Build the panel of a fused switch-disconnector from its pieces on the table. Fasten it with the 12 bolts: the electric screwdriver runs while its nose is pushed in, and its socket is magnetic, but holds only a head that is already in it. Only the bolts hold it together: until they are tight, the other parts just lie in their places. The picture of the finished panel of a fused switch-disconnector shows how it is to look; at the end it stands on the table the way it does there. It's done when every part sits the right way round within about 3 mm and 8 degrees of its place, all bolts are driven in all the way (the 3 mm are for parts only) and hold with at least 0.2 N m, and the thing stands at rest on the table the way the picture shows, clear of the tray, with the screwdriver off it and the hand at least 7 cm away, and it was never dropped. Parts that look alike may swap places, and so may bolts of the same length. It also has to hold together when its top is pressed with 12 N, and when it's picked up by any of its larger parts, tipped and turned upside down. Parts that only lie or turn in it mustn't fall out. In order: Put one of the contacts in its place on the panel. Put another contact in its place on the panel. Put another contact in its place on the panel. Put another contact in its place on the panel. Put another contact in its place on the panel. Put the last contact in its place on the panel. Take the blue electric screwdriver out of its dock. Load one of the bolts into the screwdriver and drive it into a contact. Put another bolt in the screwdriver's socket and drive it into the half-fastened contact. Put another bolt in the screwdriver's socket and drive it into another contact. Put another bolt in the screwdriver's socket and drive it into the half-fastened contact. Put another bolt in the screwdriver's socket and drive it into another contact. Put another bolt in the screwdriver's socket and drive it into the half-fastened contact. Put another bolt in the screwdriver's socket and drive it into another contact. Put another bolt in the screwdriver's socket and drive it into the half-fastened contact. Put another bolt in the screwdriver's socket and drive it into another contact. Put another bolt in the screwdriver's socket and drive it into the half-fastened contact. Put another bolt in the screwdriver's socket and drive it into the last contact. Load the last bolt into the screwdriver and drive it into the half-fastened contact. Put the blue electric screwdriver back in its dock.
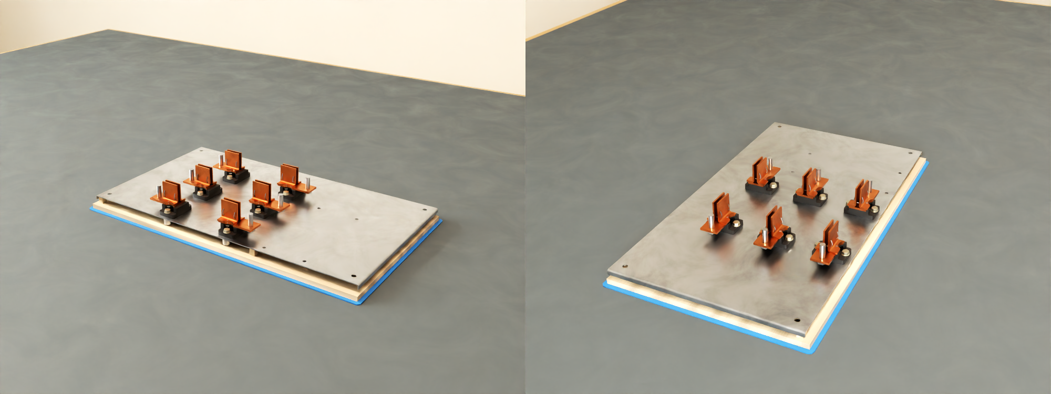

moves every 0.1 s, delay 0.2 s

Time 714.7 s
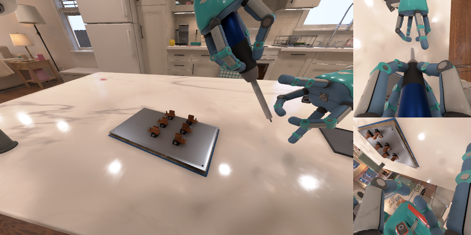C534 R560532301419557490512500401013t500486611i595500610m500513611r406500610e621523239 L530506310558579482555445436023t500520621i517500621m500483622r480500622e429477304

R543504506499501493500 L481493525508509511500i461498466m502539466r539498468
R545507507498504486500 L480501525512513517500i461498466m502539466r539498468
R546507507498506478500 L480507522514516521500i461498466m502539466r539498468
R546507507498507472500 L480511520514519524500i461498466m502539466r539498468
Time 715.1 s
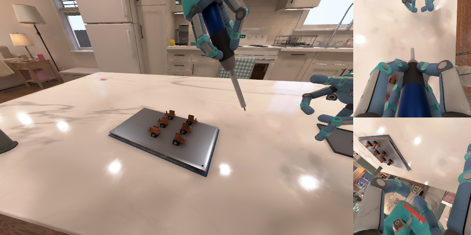C534 R581535304428569492508496400013t500486611i596500609m500513611r406500610e627517238 L520505322539591487552467422023t500520621i517500621m500483622r480500622e431470305

R545507508497508469500 L480512519513520525500i461498466m502539466r539498468
R545507508498510468500e516467503 L484514515510516521500i461498466m502539466r539498468
R545506507500510468500 L488516511506511514500i461498466m502539466r539498469
R544506506501510471500 L493515506503506508500i461498466m502539466r539498469
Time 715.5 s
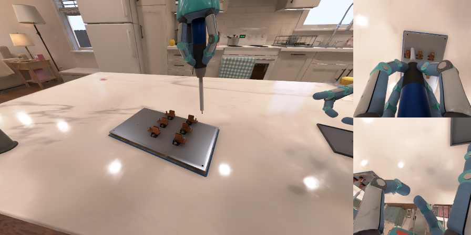C534 R599539307459591495494492400013t500486611i596500609m500513611r406500610e634505240 L513511329508600496538493408023t500520621i517500621m500483622r480500622e441463304

R541508506501509475500 L498512501i461498465m502539466r539498468
R543510507501507481500 L500507500501501501500i461498465m502539466r539498468
R543511507501504487500 L500502499i461498465m502539466r539498468
R537513506501502493500 L500499499i461498466m502539466r539498469
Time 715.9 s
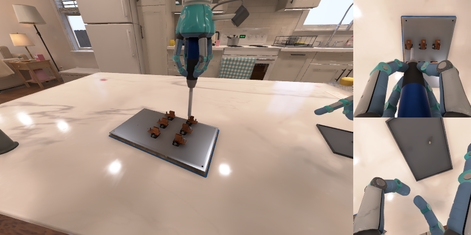C534 R619544311494600499479498402013t500486611i596500609m500513611r406500610e637498240 L510518331501600499533499405023t500520621i517500621m500483622r480500622e444465304

R528515504 L500499499i461498466m502539466r539498469
R516513502 Li461498465m502539466r539498468
R507508500 Li461498465m502539466r539498468
R502503499 L500497498i461498465m502539466r539498468
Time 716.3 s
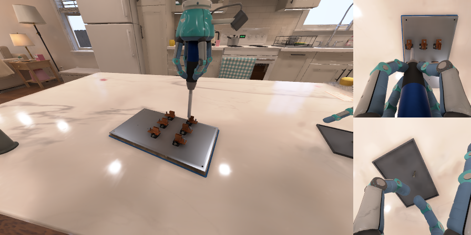C534 R631551313500600499477499403013t500486611i596500609m500513611r406500610e637498240 L510519331501600499532499405023t500520621i517500621m500483622r480500622e444465304

Li461498465m502539466r539498468
Li461498465m502539466r539498468
Li461498465m502539466r539498468
Li461498465m502539466r539498468
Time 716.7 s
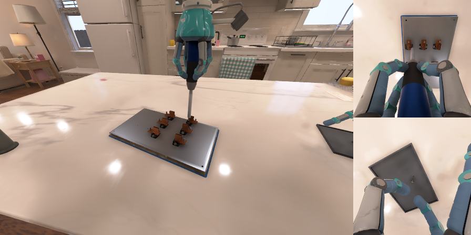C534 R632552313500600500477500403013t500486611i596500609m500513611r406500610e637499240 L511519331501600499532499405023t500520621i517500621m500483622r480500622e444465304

Li461498465m502539466r539498468
Li461498465m502539466r539498468
Li461498466m502539466r539498469
Li461498466m502539466r539498469
Li461498466m502539466r539497469
Li461498466m502539466r539497469
Li461498466m502539466r539497469
Li461498466m502539466r539497469
Li461498466m502539466r539497469
Li461498466m502539466r539497469
Li461498466m502539466r539497469
Li461498466m502539466r539497469
Li461498466m502539466r539497469
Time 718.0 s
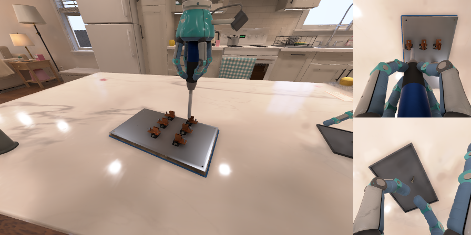C534 R632552313500600500477500403013t500486611i596500609m500513611r406500610e637499240 L511519331501600499532499405023t500520621i517500621m500483622r480500622e444465304

Li461498466m502539466r539497469
Li461498466m502539466r539497469
Li461498466m502539466r539497469
Li461498466m502539466r539497469
Li461498466m502539466r539497469
Li461498466m502539466r539497469
Lt500474483i461498466m502539466r539497469
Li461498466m502539466r539497469
Li461498466m502539466r539497469
Li461498466m502539466r539497469
Li461498466m502539466r539497469
Li461498466m502539466r539497469
Li461498466m502539466r539497469
Li461498466m502539466r539497469
Li461498466m502539466r539497469
Li461498466m502539466r539497469
Li461498466m502539466r539497469
Li461498466m502539466r539497469
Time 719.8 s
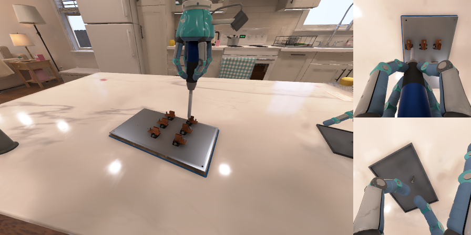C534 R632552313500600500477500403013t500486611i596500609m500513611r406500610e637499240 L511519331501600499532499405023t500520621i517500621m500483622r480500622e444465304

Li461498466m502539466r539497469
Li461497465m502539466r539497469
Li461497465m502539466r539497469
Li461497465m502539466r539497469
Li461497465m502539466r539497469
Li461497465m502539466r539497469
Li461497465m502539466r539497469
Li461497465m502539466r539497469
Li461497465m502539466r539497469
Li461497465m502539466r539497469
Li461497465m502539466r539497469
Li461497465m502539466r539497469
Li461497465m502539466r539497469
Li461497465m502539466r539497469
Li461497465m502539466r539497469
Li461497465m502539466r538497469
Li461497465m502539466r538497469
Li461497465m502539466r538497469
Li461497465m502539466r538497469
Li461497465m502539466r538497469
Li461497465m502539466r538497469
Li461497465m502539466r538497469
Li461497465m502539466r538497469
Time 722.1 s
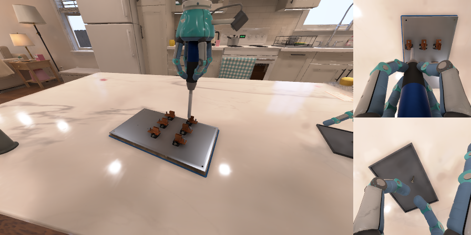C534 R632552313500600500477500403013t500486611i596500609m500513611r406500610e637499240 L511519331501600499532499405023t500520621i517500621m500483622r480500622e444465304

R500501499 L499499499i461497465m502539466r538497469
R501506499 L499502499i461497465m502539466r538497469
R501512499500501500500 L499503499i461497465m502539466r538497469
R501518499501502500500 L500503499i461497465m502539466r538497469
R501519498 L500503499i461497465m502539466r538497469
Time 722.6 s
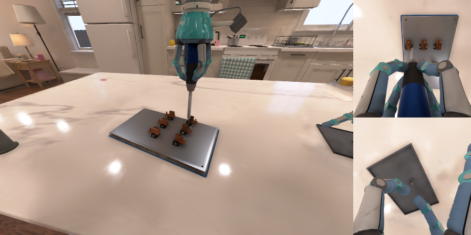C534 R632555313500600500477500403013t500486611i596500609m500513611r406500610e636500240 L510520331501600499532499405023t500520621i517500621m500483622r480500622e443466304

R501516498500501501500 L500502499i461497465m502539466r538497469
R501510499 L500501499i461497465m502539466r538497469
R500505499 L500500499i461497465m502539466r538497469
R500501499 L500499499i461497465m502539466r538497469
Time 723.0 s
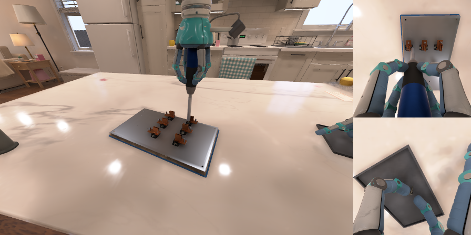C534 R633563312499600500475500403013t500486611i596500609m500513611r406500610e635503240 L510522331501600499532499405023t500520621i517500621m500483622r480500622e443467304

Li461497465m502539466r538497469
R500499499 L500499499i461497465m502539466r538497469
R500499499 Li461497465m502539465r538497469
R500499499 L500498498i461497465m502539465r538497469
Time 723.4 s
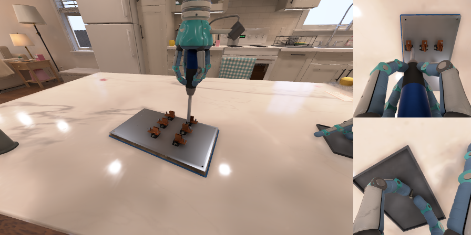C534 R633564312499600500475500403013t500486611i596500609m500513611r406500610e635503240 L510523331501600499532499405023t500520621i517500621m500483621r480500622e444468304

L500498498i461497465m502539466r538497469
L499499499i461497465m502539466r538497469
Li461497465m502539465r538497469
Li461497465m502539465r538497469
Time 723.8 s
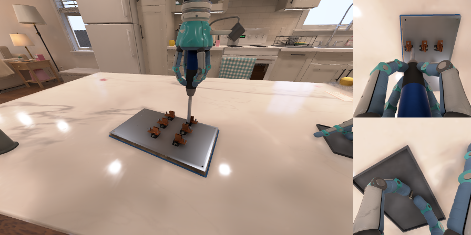C534 R633564312499600500475500403013t500486611i596500609m500513611r406500610e635504240 L510523331501600499532499405023t500520621i517500621m500483622r480500622e443468304

Li461497465m502539465r538497469
Li461497465m502539465r538497469
Rm500501500 L500497499i461497465m502539465r538497469
Li461497465m502539465r538497469
Li461497465m502539465r538497469
Li461497465m502539465r538497469
Li461497465m502539465r538497469
Li461497465m502539465r538497469
Li461497465m502539465r538497469
R500500499 Li461497465m502539465r538497469
R500501499 Li461497465m502539465r538497469
R500502499 Li461497465m502539465r538497469
R500503499t500504501m500496501r498500498 Li461497465m502539465r538497469
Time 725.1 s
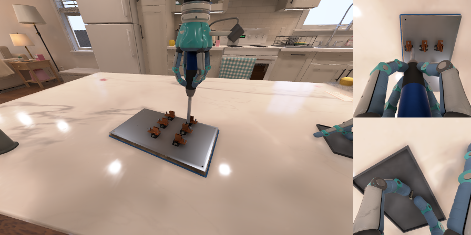C534 R633564312500600500475500403013t500487611i596500609m500513610r406500610e635504240 L510523331501600499532499405023t500520621i517500621m500483621r480500622e443468304

Rt500504501m500496501 Li461497465m502540465r538497469
Rt500504501m500496501 Li461497465m502540465r538497469
Rt500504501m500496501 Li461497465m502539465r538497469
Rt500504501m500496501 Li461497465m502539465r538497469
Rt500504501 Li461497465m502539465r538497469
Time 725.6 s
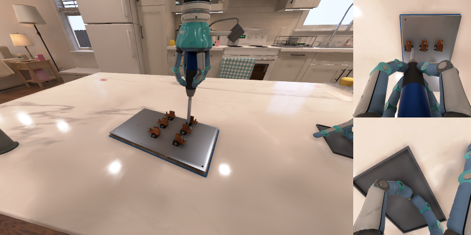C534 R633564313500600500475500403002t500493610i596500609m500508610r406500610e635504240 L510524331501600499532499405023t500520621i517500621m500483621r480500622e443468304

Rt500499500m500500501 Li461497464m502539465r538497469
Rt500501499i498500502m500497498r499500499 Li461497464m502539465r538497469
Rt500501498i495500504m500496497r501500501 Li461497465m502539465r538497469
Rt500502499r502500502 Li461497465m502539465r538497469
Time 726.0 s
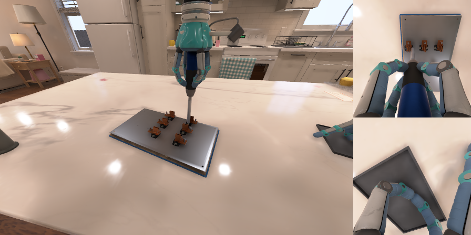C534 R633564313500600500475500403000t500494610i596500609m500506610r406500611e635504240 L510524331501600499532499405023t500520621i517500621m500483621r480500622e443468304

Ri495500504r503500502 Li461497464m502539465r538497469
Ri495500504m500496498r503500502e502497500 Li461497464m502539465r538497469
Rt500503499i495500504m500495498r503500502 Li461497464m502539465r538497469
Rt500504498i495500504m500494497r505500504 Li461497464m502539465r538497469
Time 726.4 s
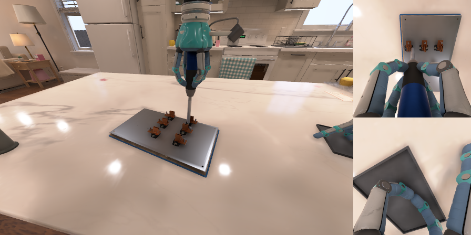C534 R633564313500600500475500403000t500494609i591500613m500506609r409500613e635503240 L510524331501600499532499405023t500520621i517500621m500483621r480500622e443468304

R500502499500500500500i495500504m500494496r506500504 Li461497464m502539465r538497469
Li461497464m502540465r538497469
Rm500493496r506500504 L501499500i461497464m502540465r538497469
R499503499 Li461497464m502540465r538497469
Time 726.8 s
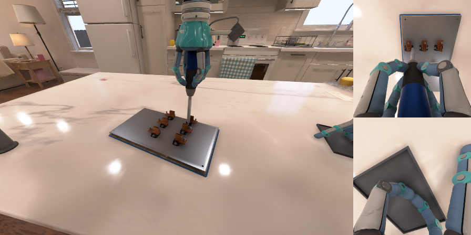C534 R633564313500600500475500403000t500495610i590500614m500506610r410500614e635502240 L510523331501600499532499405023t500520621i517500621m500483621r480500622e443468304

R499504498i495500503 L501499499i461497464m502539465r538497469
L500499499i461497464m502539465r538497469
Li461497464m502540465r538497469
Ri494500504 L500499500i461497464m502540465r538497469
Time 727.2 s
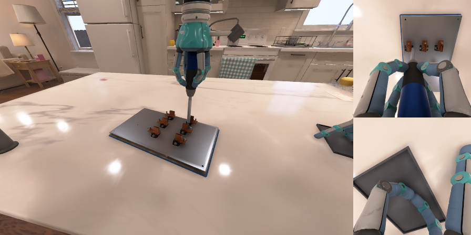C534 R633564313500600501475501403000t500495610i590500614m500506610r411500614e636502240 L510524331501600499532499405023t500520621i517500621m500483621r480500622e444468304

R500503499 Li461497464m502540465r538497469
R500500499 Li461497464m502539465r538497469
R499498498 Li461497464m502539465r538497469
R499495498 Li461497464m502539465r538497469
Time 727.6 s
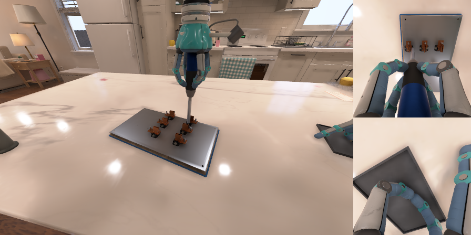C534 R633564313500600500475500403000t500494610i588500615m500506610r412500615e636502240 L510524331501600499532499405023t500520621i517500621m500483621r480500622e444468304

R500494499t500504497i494500504r506500504 Li461497464m502539465r538497469
R500494500i494500503m500494495r506500503 Li461497464m502539465r538497469
Ri495500503 Li461497464m502540465r538497469
R500497499i496500502r503500502 Li461497464m502539465r538497469
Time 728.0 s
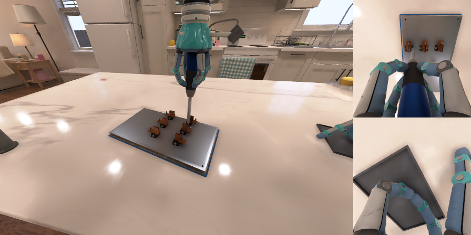C534 R633562313500600500475500403000t500495610i582500619m500505610r419500619e636502240 L510524331501600499532499405023t500520621i517500621m500483621r480500622e444468304

Ri496500502r505500502 Li461497464m502539465r538497469
Rr504500502 Li461497464m502539465r538497469
Ri497500501r502500501 Li461497464m502540465r538497469
Rr502500501 Li461497464m502540465r538497469
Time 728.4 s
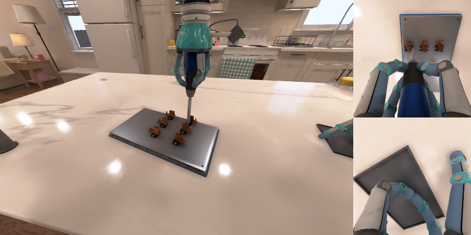C534 R633562312500600500475500403000t500495610i577500621m500505610r423500621e636501240 L510524331501600499532499405023t500520621i517500621m500483621r480500622e444468304

Ri497500501 Li461497464m502540465r538497469
Li461497464m502540465r538497469
Li461497464m502540465r538497469
Li461497464m502540465r538497469
Li461497464m502540465r538497469
Li461497464m502540465r538497469
Li461497464m502540465r538497469
Li461497464m502540465r538497469
L500498499i461497464m502540465r538497469
Li460497464m502540465r538497469
L500498500i460497464m502540465r538497469
L500498501i460497464m502540465r538497469
L499498500i461497464m502539465r538497469
L499498499i461497464m502539465r538497469
L499498498i460497464m502540465r538497469
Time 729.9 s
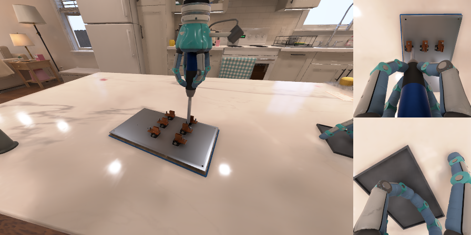C534 R633562312500600500475500403000t500495610i576500621m500505610r423500621e636501240 L510524331501600499532499405023t500520621i517500621m500483621r480500622e444468304

L500498497i460497464m502540465r538497469
L501498497i460497464m502540465r538497469
L502498498i460497464m502540465r538497469
L502498500i461497464m502540465r538497469
